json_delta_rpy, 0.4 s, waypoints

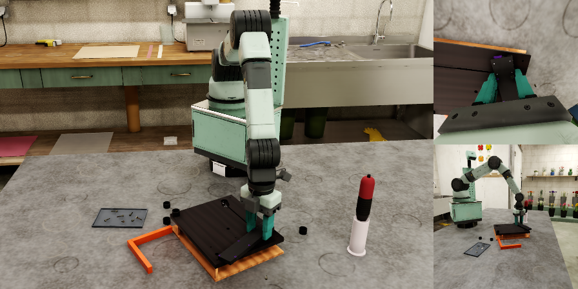R 365 353 66, -1 0 -100, 3 100 0, 41. Camera 1141 840 712, -71 -58 -40, -63 78 0

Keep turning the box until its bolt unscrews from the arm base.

{"arm": {"position": {"x": 3.5, "y": 2.0, "z": 0.0}, "rotation": {"roll": -0.5, "pitch": 0.0, "yaw": 18.1}, "grip": 0.33}}
